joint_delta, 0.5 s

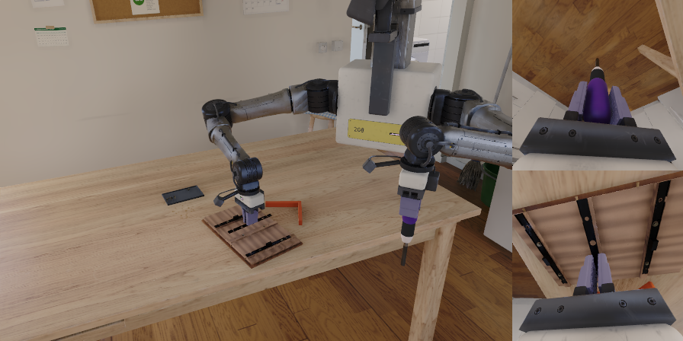R joints 78 58 -97 112 78 -77 82, 461 -295 70, -1 0 -100, -44 -90 0, 7. L joints 90 39 -77 100 93 -102 -28, 530 185 276, 0 -1 -100, -100 -2 0, 34. Torso joints 434. Base. Camera 1384 286 763, -78 -46 -43, -49 87 -4

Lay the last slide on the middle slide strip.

R495498499497496504500493 L501500500499500499500467 B500500500
